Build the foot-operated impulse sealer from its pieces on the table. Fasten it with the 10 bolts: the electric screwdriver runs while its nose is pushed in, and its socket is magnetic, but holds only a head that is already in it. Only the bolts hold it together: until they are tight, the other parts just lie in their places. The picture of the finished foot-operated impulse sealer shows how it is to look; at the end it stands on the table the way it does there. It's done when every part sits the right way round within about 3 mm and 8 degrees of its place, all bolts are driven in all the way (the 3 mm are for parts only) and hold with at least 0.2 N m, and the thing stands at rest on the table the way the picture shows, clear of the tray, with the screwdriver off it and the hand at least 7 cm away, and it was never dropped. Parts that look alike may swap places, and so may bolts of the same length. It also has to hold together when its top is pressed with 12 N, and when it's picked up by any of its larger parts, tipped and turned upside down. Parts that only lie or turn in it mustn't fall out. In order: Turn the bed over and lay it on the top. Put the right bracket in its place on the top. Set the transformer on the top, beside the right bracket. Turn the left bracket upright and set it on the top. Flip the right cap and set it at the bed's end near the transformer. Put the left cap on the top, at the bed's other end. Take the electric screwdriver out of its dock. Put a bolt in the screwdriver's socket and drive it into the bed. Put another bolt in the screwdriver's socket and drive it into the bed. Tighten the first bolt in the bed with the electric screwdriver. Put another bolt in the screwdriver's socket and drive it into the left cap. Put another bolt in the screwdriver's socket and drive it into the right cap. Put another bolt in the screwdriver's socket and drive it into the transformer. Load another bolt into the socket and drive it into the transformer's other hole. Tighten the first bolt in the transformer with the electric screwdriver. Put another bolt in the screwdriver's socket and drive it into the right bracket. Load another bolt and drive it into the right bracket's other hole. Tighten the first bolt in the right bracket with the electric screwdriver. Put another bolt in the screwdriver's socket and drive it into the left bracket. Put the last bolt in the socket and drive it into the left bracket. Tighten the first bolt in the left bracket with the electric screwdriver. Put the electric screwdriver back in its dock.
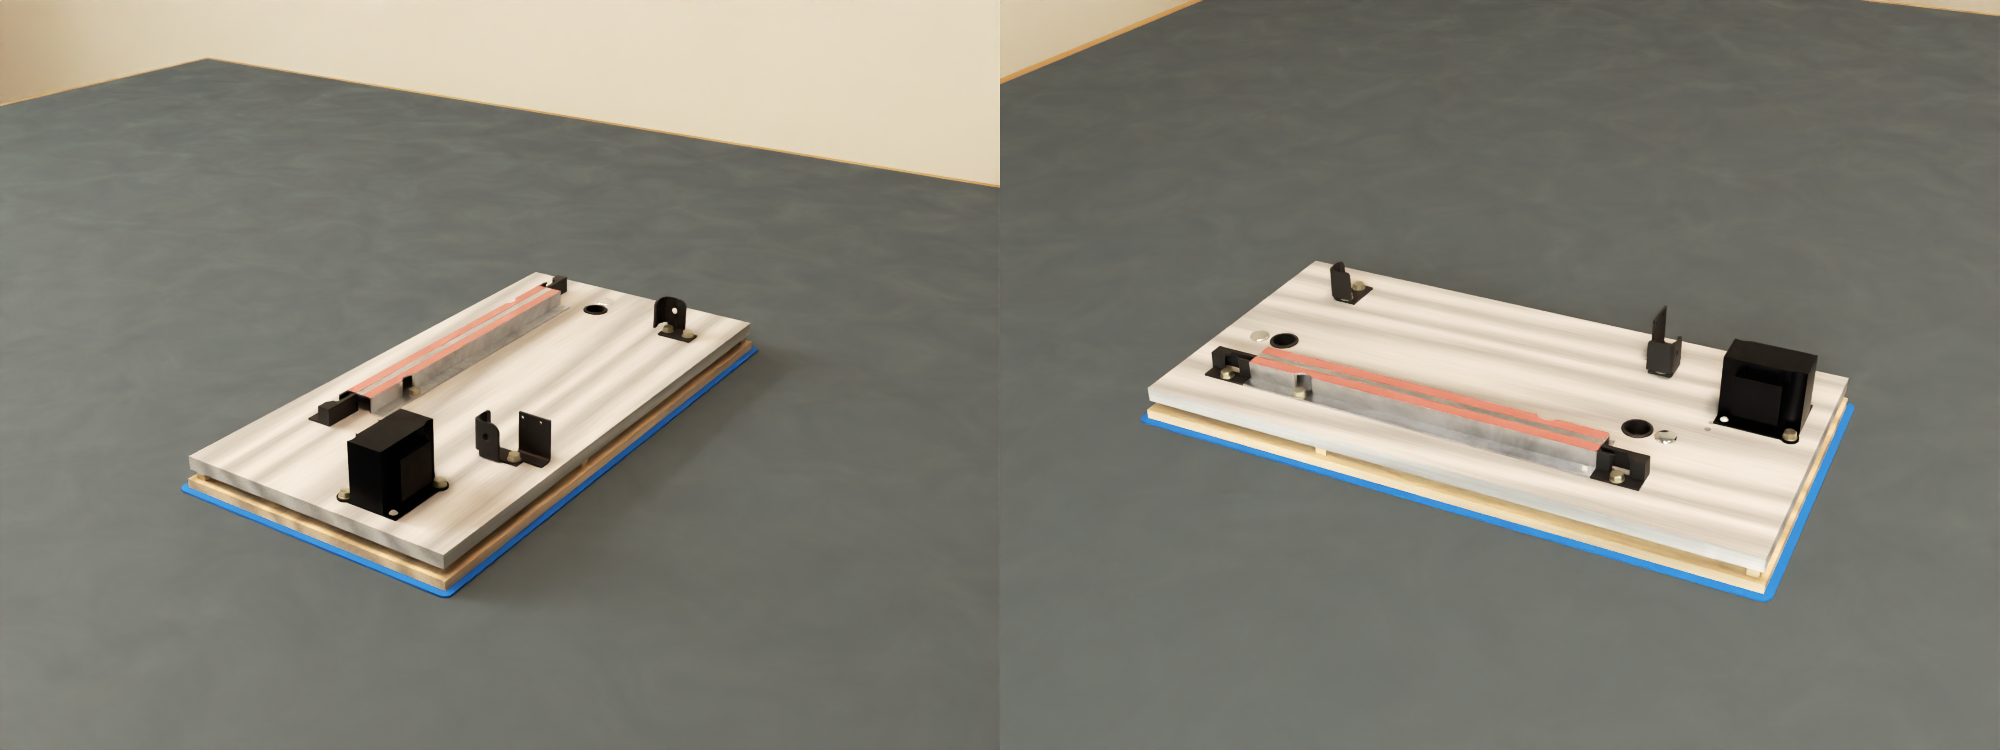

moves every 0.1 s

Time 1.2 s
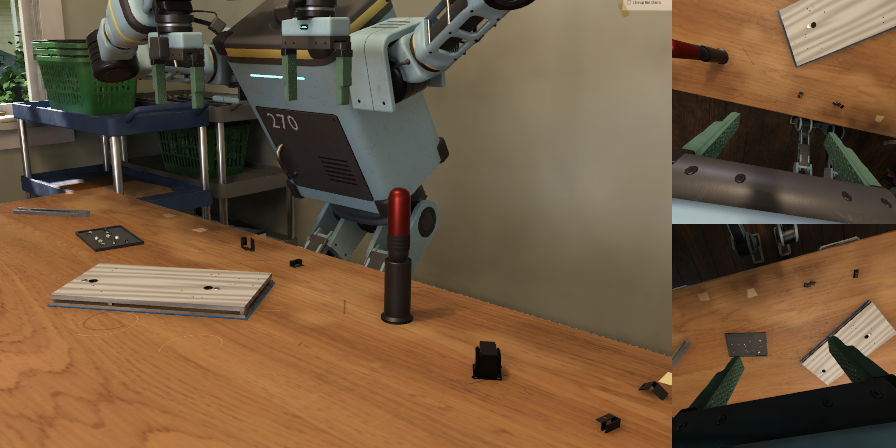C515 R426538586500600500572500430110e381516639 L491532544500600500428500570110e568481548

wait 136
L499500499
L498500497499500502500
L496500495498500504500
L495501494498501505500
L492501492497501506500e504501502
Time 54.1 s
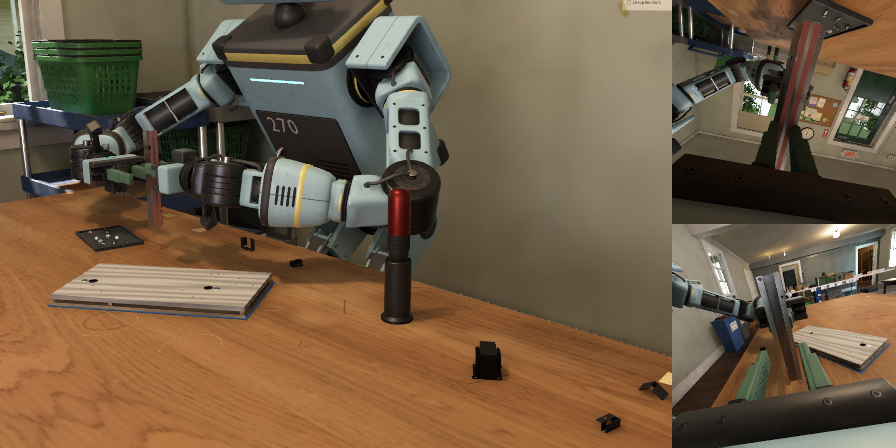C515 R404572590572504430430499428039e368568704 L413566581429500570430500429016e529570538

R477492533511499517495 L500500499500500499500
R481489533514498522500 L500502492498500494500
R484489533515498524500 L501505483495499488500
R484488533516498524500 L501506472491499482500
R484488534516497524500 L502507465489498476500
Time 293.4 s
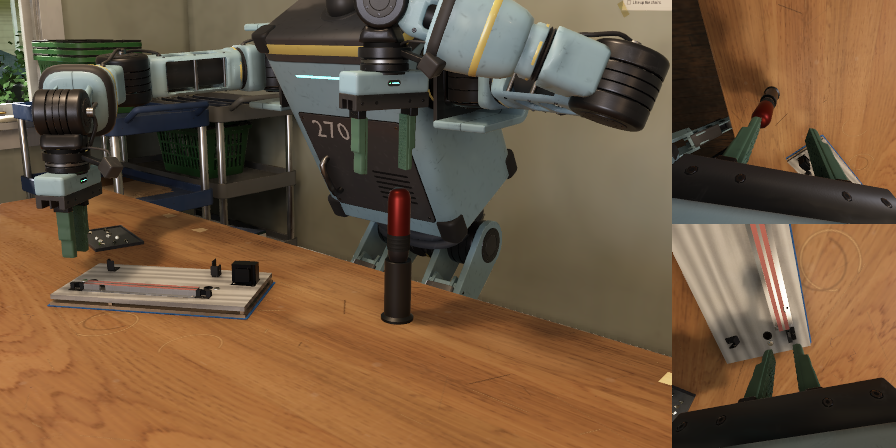C515 R397587519499600500481500402024e397525596 L517550488500600500412500453059e588521476

R503478541500504500500 L522501504500496500500
R504479542500504500500 L514501503500498500500
R503479542501504499500
R503478542501504499503 L501500500500499499504
R504478542500504499500
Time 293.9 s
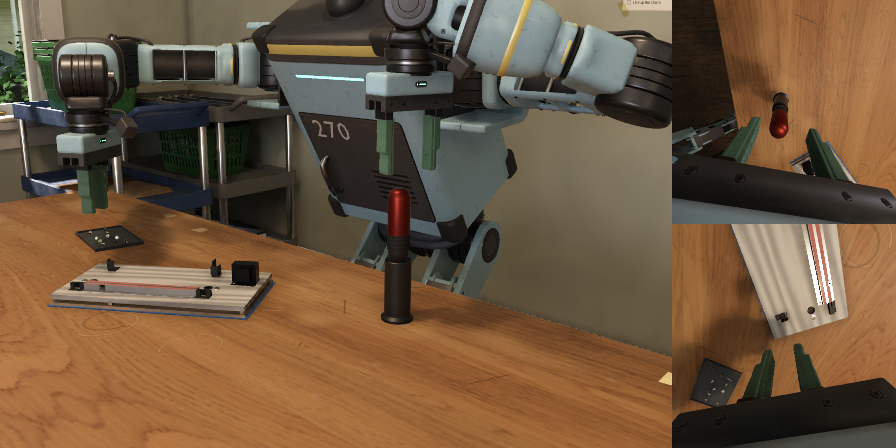C515 R399575542499600500474499403027e387519618 L523550489500600500414500449063e596520479

R504479542500504499500 L500500499500500500497
R503479543501504500500
R502479544501504500500
R502479544501504499500
R502478543501504499506
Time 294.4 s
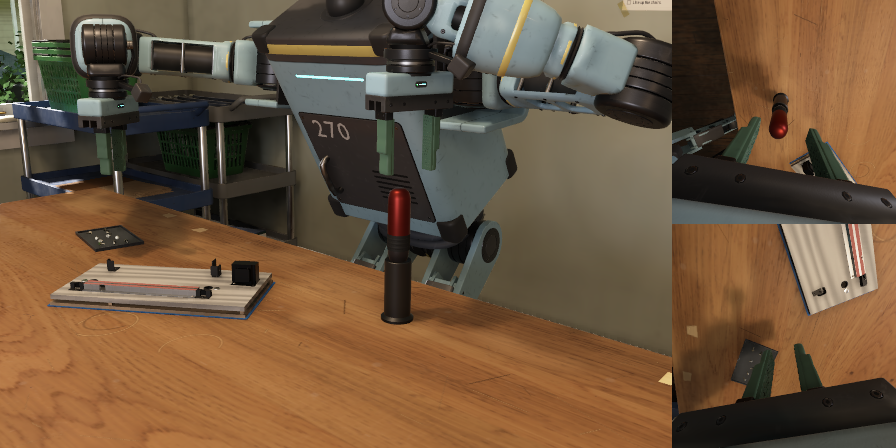C515 R400563565499600499467499406027e384515640 L523550489500600500414500449060e596520479

R503478542501504500500
R504479542501504500497
R503479542500504499500
R502482538500503499500
R501487528
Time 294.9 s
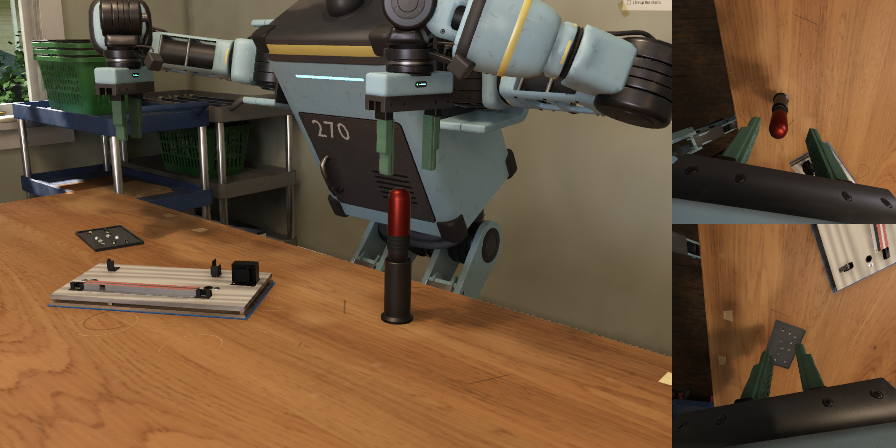C515 R402552587499600499461499408030e387513662 L523550489500600500414500449060e596520479

R501492517501501500500 L500500500
R501496508501501500500
hold
hold
hold
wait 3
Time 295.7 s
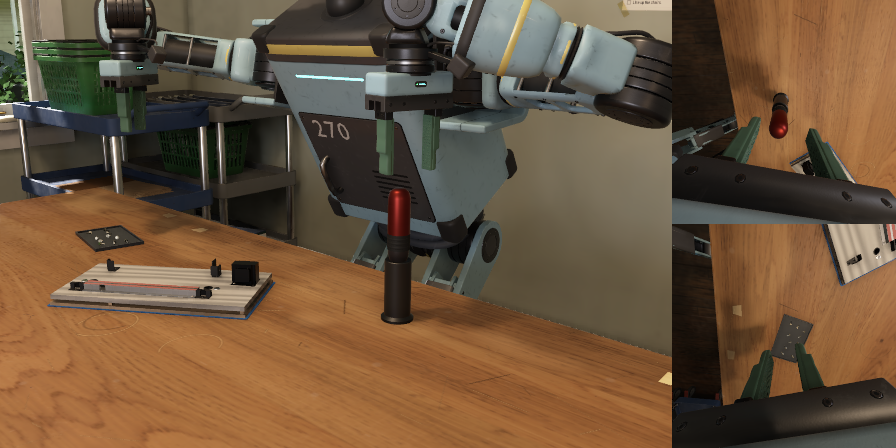C515 R402550592499600500459500409030e388513665 L523550489500600500414500449060e596520479

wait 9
L500500501
L498505505
L495511511500500500497
L494519513500500500507
L495526512500500500495
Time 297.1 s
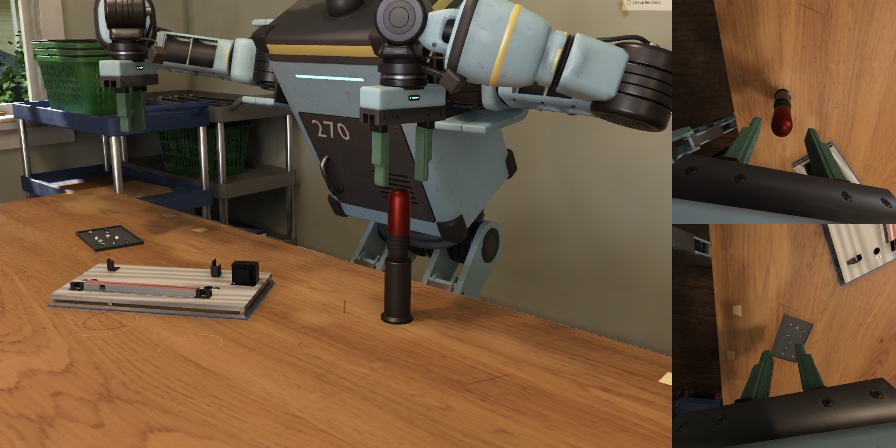C515 R402550592499600500459500409030e388513665 L521556493500600499414500449057e594522479

L498529507
L500530503500500500492
L500529500
L500528500
L500522500
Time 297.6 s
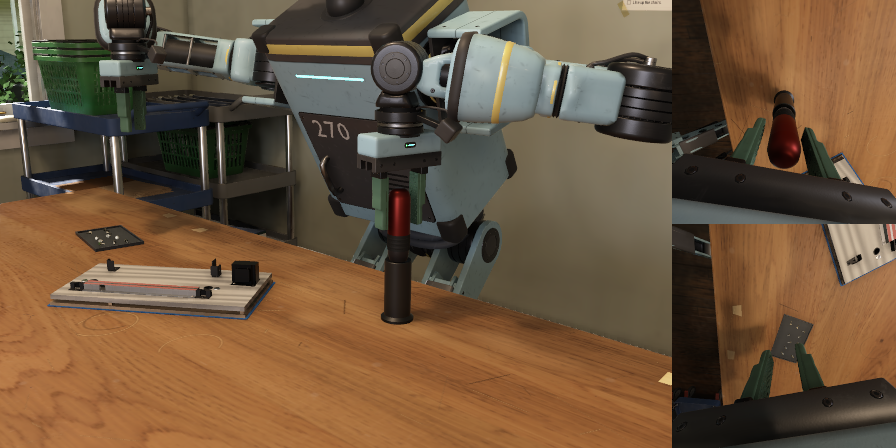C515 R402550592499600500459500409030e388513665 L521572495500600500414500449048e596526480

L500515500
L500508500
L500503500500500500503
hold
L500500500500500500495
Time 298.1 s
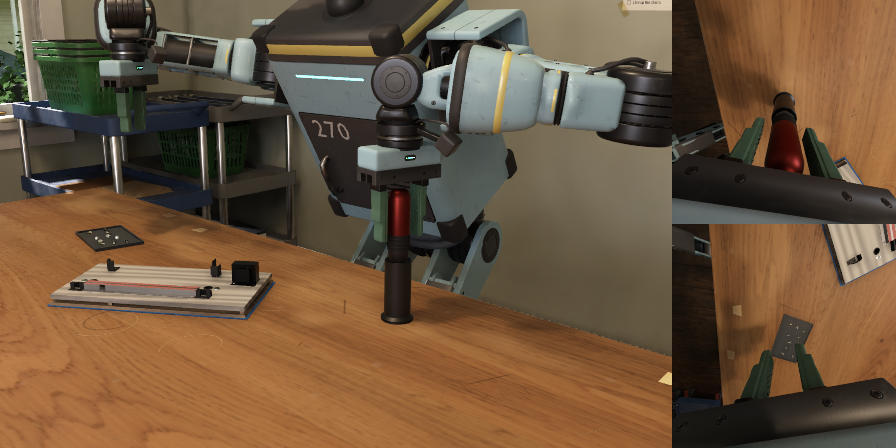C515 R402550592499600500459500409030e388513665 L521575495500600500414500449051e596528480

hold
hold
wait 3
Le499512501
hold
hold
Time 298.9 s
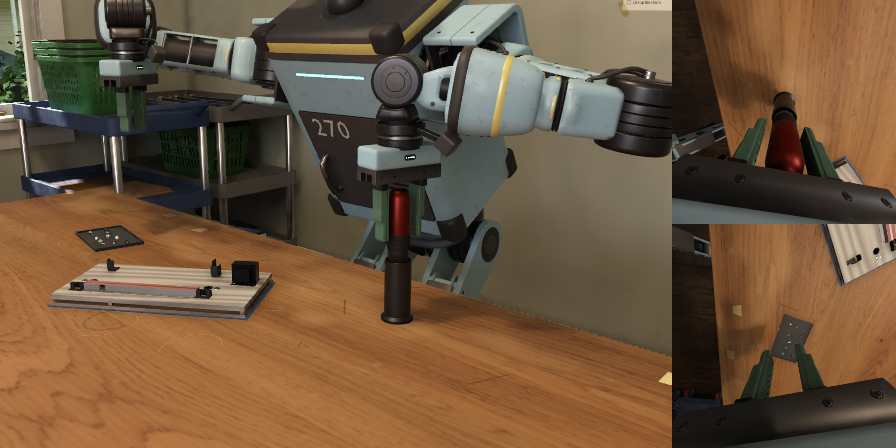C515 R402550592499600500459500409030e388512666 L521575495500600500414500449046e596531480

hold
hold
hold
L500500500500500500460
L500500500500500500460
L500500500500500500460
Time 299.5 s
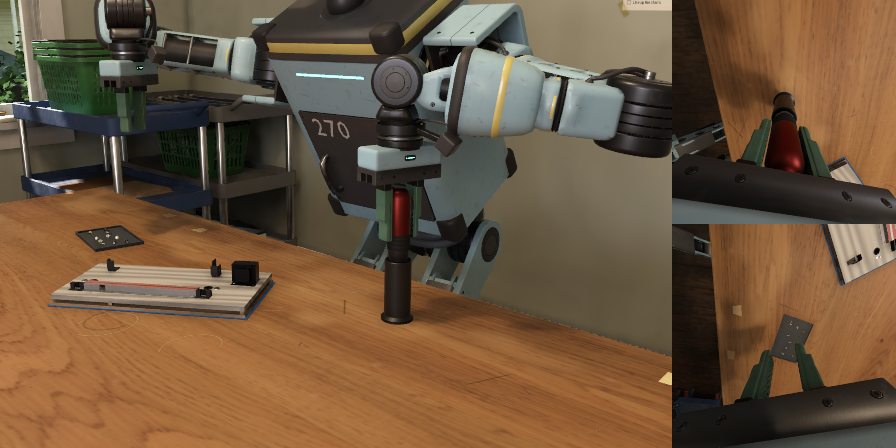C515 R402550592499600500459500409030e388512666 L521575495500600500414500449033e596531480

L500500500500500500490
L500500500500500500490
L500500500500500500490
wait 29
R500502499500498500497 L500497500
R500509495499493501507 L500488500
R501518491499486503494 L500477500
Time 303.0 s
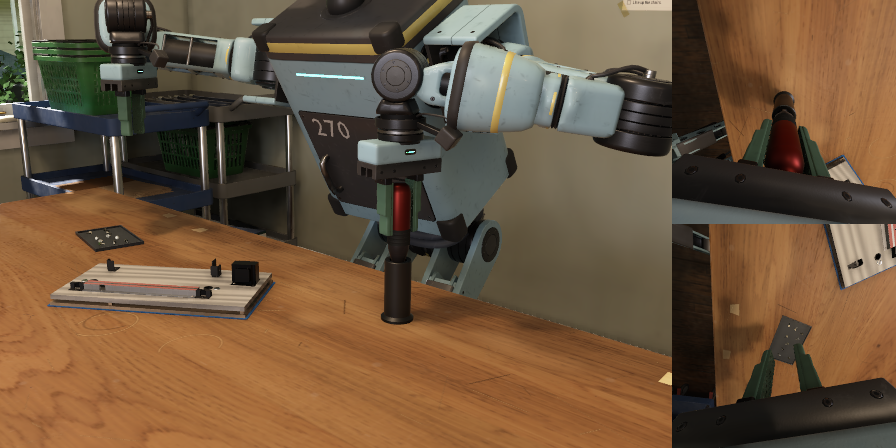C515 R402552590498600499466499406025e388513665 L521572495500600500414500449033e596530480

R503526488498479504500 L500466500
R503531485498475505494 L500458500
R503533484498474505500e497508489 L499452500
R503533483499473506497 L496453504500502500500e482485491
R503532482499473507500 L488464518500509500500e473481489
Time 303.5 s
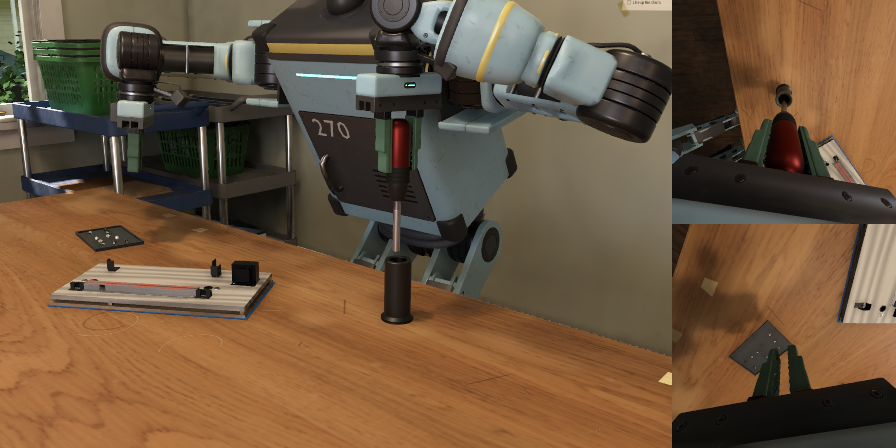C515 R404570582490599494514496401012e386518659 L520549496500600499413500451032e590524477

R504533482499473506500 L479476530500515500500e465478488
R504532482499474506500e497512483 L470488535500519500500e458474489
R504531484500476506500 L465497534501520500500e453477491
R503523488501482505500e498512487 L462500531501521500500e448482494
R501512491500488504500 L458500527501521501500e448481498
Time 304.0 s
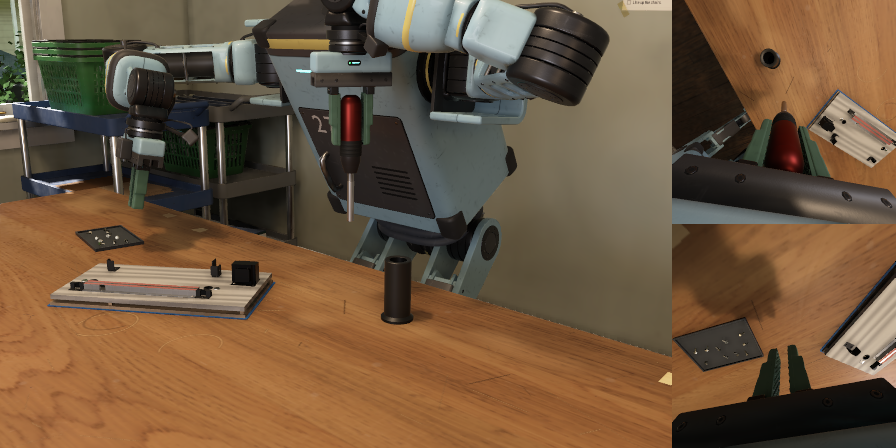C515 R406585573483598489553500415012e385522651 L502545514500600500401500486033e566512471

R501509498500494502500 L456503523500520500500
L453499519500520501500e446493505
R500501501e499502500 L452501517501519500500e449494508
L450501513501518501500e454487512
L449502509500518501500
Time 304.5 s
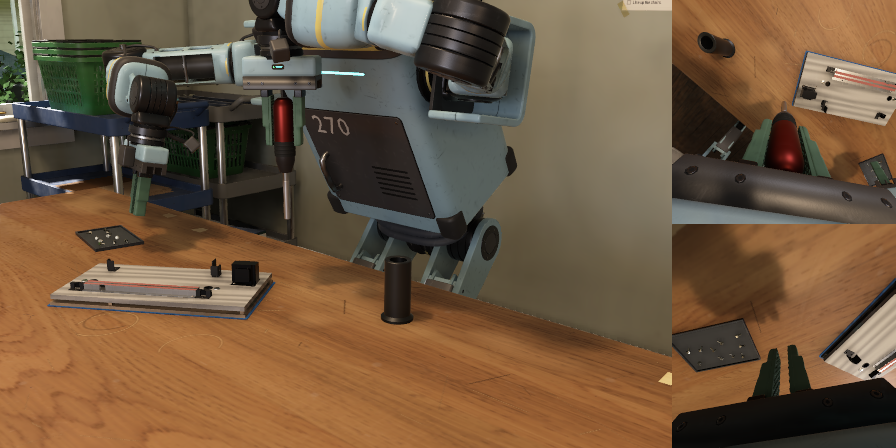C515 R406585573482598488556500417012e385524650 L476545523500600500402500522033e537507475

L448497506499517502500
L449501503500516500500
L449500501500516500500
L450500499500515501500
L454499497500513501500
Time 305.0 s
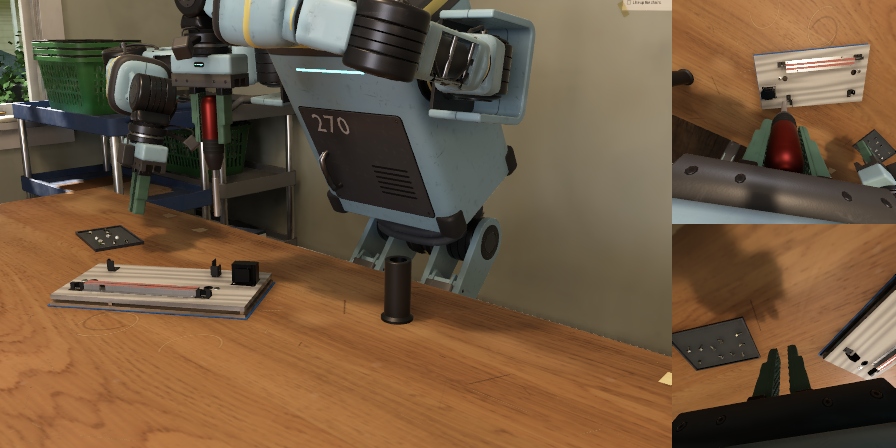C515 R406585573482598488556500417012e385524650 L449545524500600500413500549033e515507484

L464499497500510501500
L476500497500506501500
L488500498500503501500
hold
hold
hold
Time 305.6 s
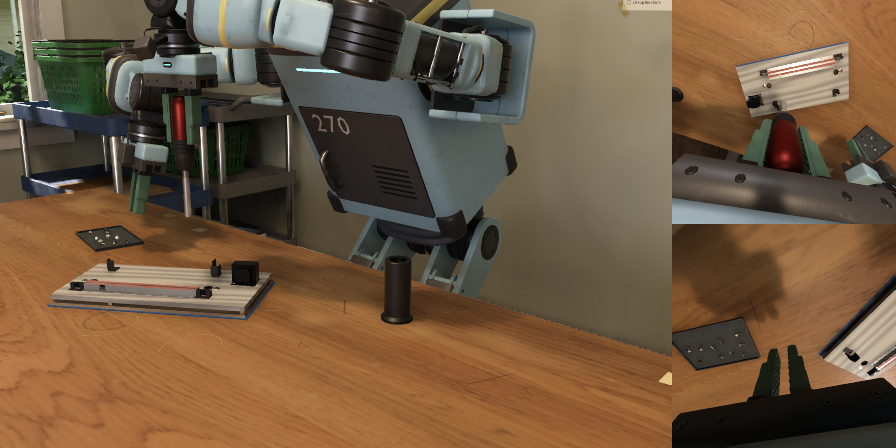C515 R406585573482598488556500417012e385524650 L440545524500600500417500556033e508507489

hold
B500499500
B500494500
B500488500
B500481500
B500475500
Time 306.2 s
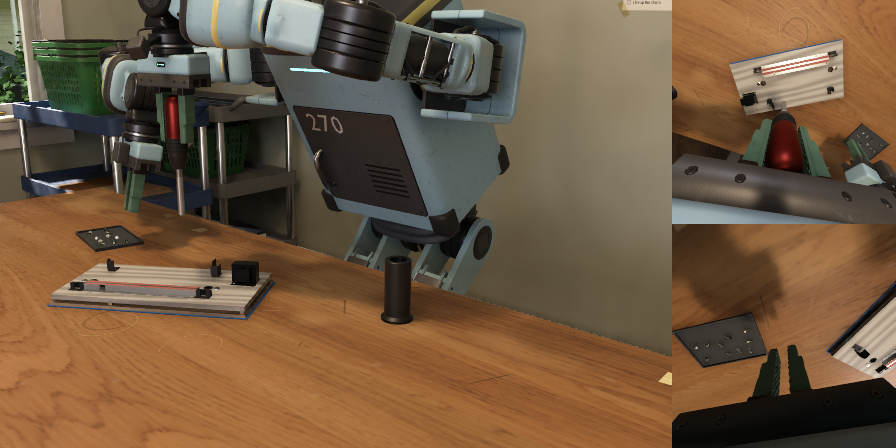C515 R401585577482598488556500417012e381524653 L436545528500600500417500556033e504507492

B499471500
L499499500 B499468500
B500466500
B500466501
B500468501
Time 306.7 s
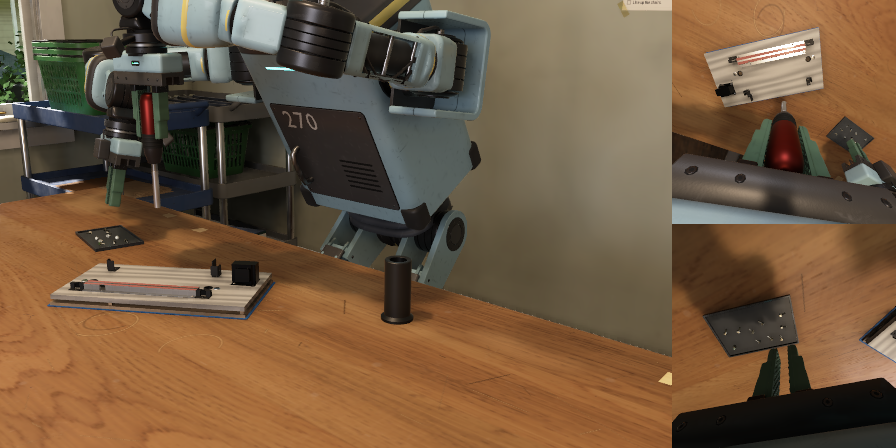C515 R388586590482598488556500417012e369524665 L423545540500600500417500556033e492507505

B500471500
B500475500
B500480500
B500486500
B499493500
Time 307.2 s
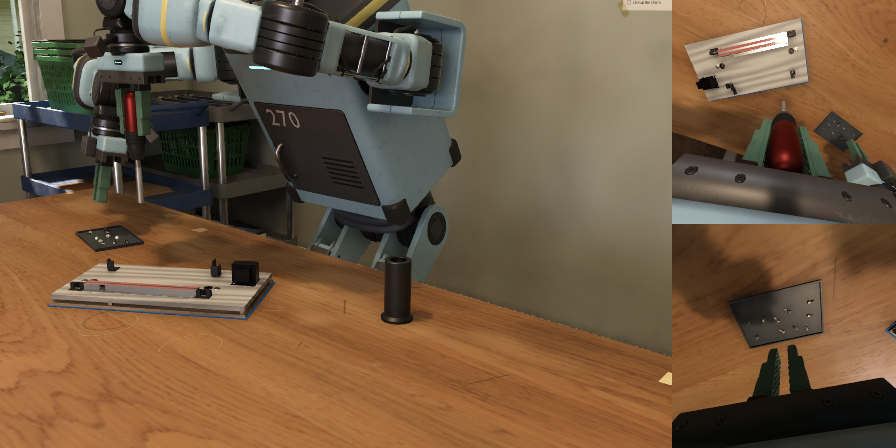C515 R380586598482598488556500417012e360524674 L415545548500600500417500556033e483507513

hold
hold
hold
hold
hold
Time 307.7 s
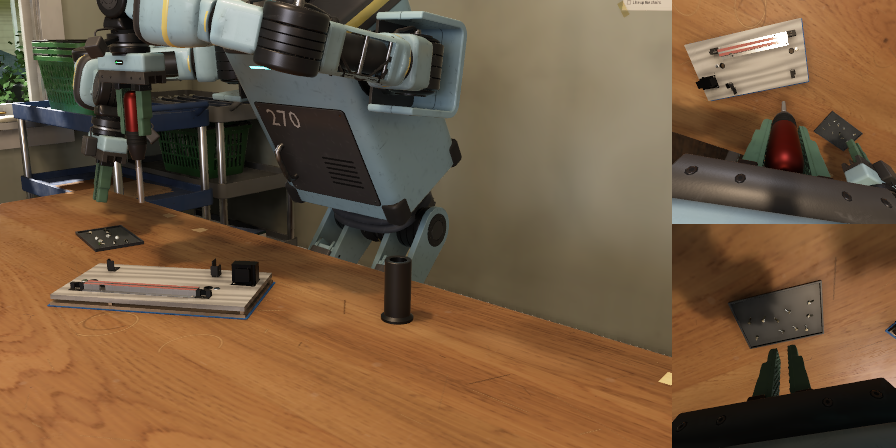C515 R381585597482598488556500417012e360524674 L415545548500600500417500556033e483507514

hold
hold
hold
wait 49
R500500501499504499500
R500501501499510498503
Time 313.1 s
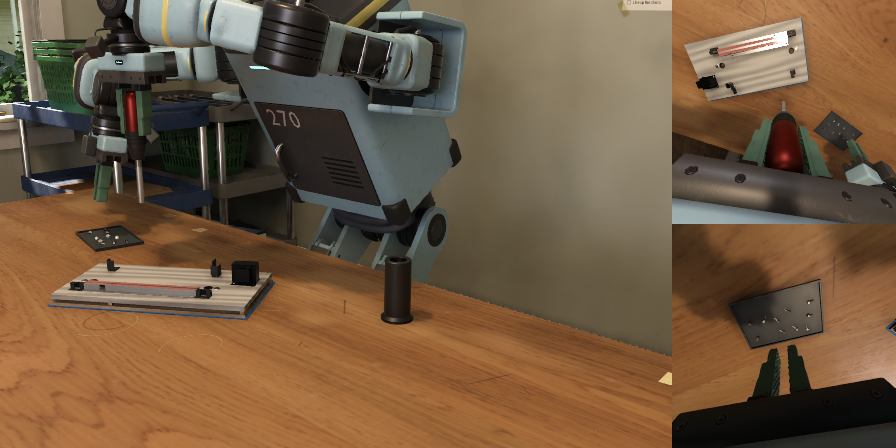C515 R381586598483598488552499415012e360524675 L415545548500600500417500556033e483507514

R500503502498518497500
R500503503497524496500
R499503504496527495496
R500504504497528495500
R500504504497528495500
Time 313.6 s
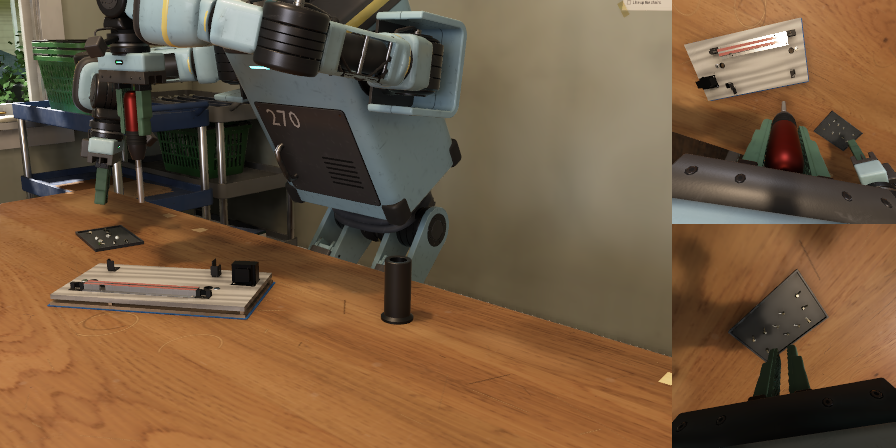C515 R381587599486598490508491401011e360526676 L415545548500600500417500556033e483507514

R500504504497528495500
R500503504497528495500e501500504
R501503504497528495500
R501503504498528496500
R501504504498528496503
